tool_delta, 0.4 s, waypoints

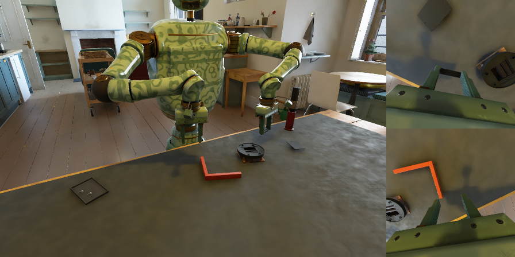R -9 374 725, 0 100 0, -99 0 -12, 52. L 326 416 904, 5 100 1, -72 5 -69, 49. Base. Camera 1252, 0 41 91, 100 1 0

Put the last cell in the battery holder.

R500500500501500500500 L510587492504503545494 B500499500
